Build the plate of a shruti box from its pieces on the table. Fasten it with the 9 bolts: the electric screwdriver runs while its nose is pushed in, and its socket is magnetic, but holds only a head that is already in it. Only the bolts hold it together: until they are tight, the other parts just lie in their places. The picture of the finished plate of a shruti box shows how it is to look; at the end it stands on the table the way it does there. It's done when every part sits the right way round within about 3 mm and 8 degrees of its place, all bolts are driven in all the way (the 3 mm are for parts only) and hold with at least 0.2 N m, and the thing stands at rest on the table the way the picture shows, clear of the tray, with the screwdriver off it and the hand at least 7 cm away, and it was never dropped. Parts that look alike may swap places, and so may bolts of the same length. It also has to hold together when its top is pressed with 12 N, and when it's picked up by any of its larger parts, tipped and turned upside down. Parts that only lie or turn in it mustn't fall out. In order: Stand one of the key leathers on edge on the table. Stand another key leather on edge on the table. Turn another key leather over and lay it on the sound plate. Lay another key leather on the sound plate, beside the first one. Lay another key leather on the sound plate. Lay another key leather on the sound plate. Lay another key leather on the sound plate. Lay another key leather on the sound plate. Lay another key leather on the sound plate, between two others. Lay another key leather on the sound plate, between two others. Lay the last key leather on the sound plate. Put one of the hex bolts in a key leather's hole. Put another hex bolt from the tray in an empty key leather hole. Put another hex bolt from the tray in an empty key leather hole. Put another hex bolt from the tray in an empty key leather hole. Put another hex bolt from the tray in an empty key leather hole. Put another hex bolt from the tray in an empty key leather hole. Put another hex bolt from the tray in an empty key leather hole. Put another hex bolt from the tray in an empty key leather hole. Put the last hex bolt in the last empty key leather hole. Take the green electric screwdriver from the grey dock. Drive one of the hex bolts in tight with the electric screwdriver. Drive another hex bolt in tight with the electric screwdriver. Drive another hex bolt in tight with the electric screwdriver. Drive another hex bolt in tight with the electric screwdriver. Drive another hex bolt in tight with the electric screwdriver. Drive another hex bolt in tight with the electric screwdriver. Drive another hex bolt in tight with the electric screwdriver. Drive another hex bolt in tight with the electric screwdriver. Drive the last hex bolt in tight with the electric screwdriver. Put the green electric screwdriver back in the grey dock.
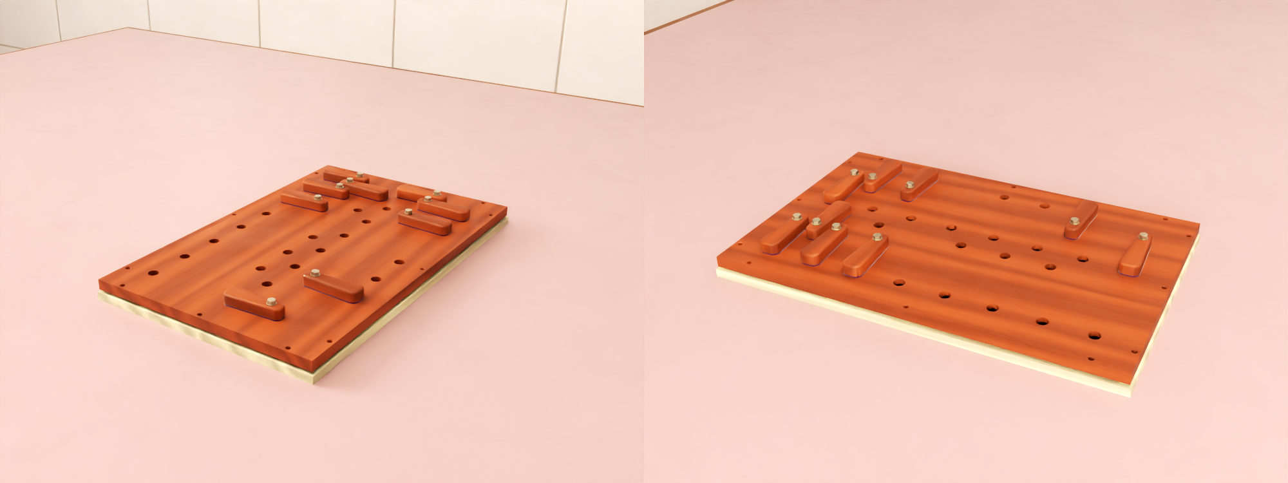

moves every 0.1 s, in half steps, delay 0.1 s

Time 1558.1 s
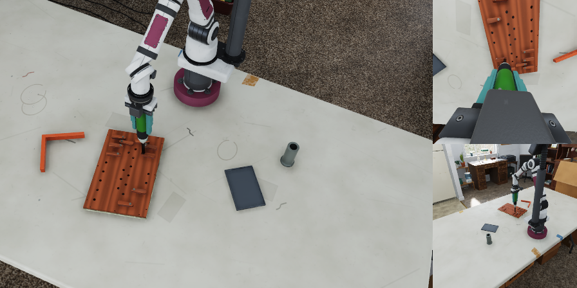C554 R472774455500600501408499539034

hold
hold
hold
hold
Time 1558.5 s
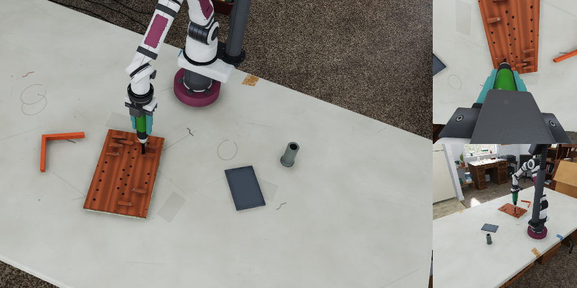C554 R472774455500600501408499539034

hold
hold
hold
hold
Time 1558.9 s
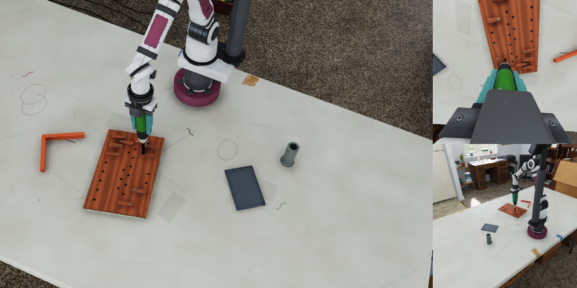C554 R472774455500600501408499539034

hold
hold
hold
hold
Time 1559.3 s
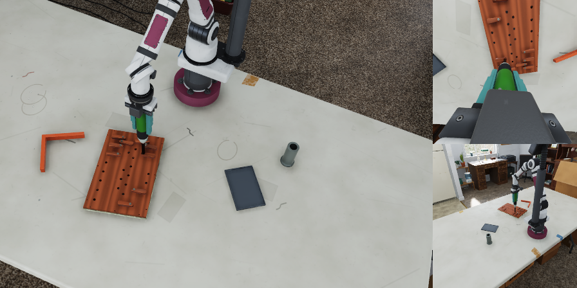C554 R472774455500600501408499539034

hold
hold
hold
hold
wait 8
